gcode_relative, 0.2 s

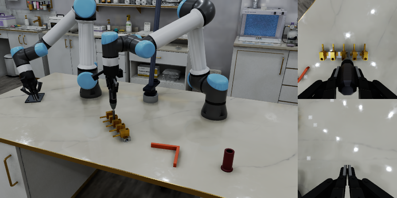R 399 -571 93, 16 44 -89, 53 -79 -30, 3. L 415 -47 197, 0 0 -100, -68 -73 0, 34. Camera 1453 545 674, -86 -33 -39, -36 93 1

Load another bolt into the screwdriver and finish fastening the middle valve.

T1 G91 G1 X11.6 Y25.6 Z-2.6 A3.7 B3.6 C-6.3 S0.3
T2 G91 G1 X0.1 Y0.1 Z10.7 A0.0 B0.0 C0.0 S0.0
